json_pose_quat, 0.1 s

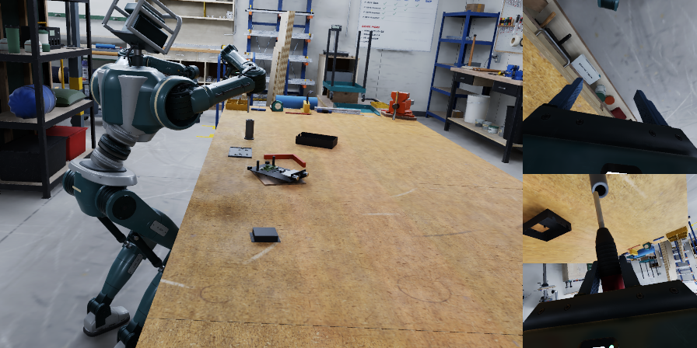R 623 24 268, 78 13 -62, -17 98 0, 34. L 426 202 88, 0 0 -100, 0 100 0, 92. Base. Camera -903 -1511 511, 70 65 -30, 70 -71 6
{"right": {"position": [0.623, 0.024, 0.268], "rotation": [0.436, -0.079, 0.896, 0.036], "gripper": 0.034}, "left": {"position": [0.426, 0.202, 0.088], "rotation": [0.001, -0.001, 1.000, 0.000], "gripper": 0.092}, "base": [0.000, 0.000, 0.000]}

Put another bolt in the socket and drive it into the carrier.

{"right": {"position": [0.582, 0.010, 0.276], "rotation": [0.437, -0.078, 0.896, 0.036], "gripper": 0.000}}
